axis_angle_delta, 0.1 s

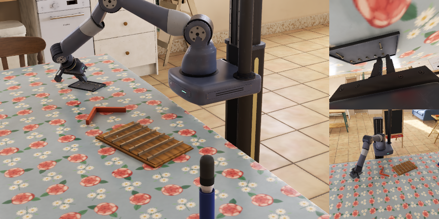R 435 -429 27, -52 -42 -74, 64 -77 0, 12. Base. Camera 1001 1652 773, -39 -83 -40, -90 44 -3

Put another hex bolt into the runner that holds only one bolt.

position: 0.0 0.0 -0.6; rotation: -0.39 -0.83 0.40 0.1
base: 0.0 0.0 0.0
